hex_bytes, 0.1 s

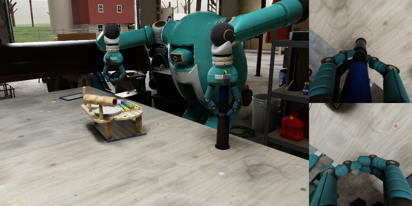R -196 251 1306, 0 100 -1, -99 0 12, 0, tips 0 -5 128, 12 3 129, -12 4 130. L 208 262 840, 5 100 3, -99 4 14, 17, tips 0 18 145, 12 -19 146, -12 -14 147. Base. Camera 383, -1 26 96, 100 3 0

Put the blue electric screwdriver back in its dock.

800800800800800800FFF800800800800800800800800800800800800800800800DC78008428148007B68148007D7808800800800
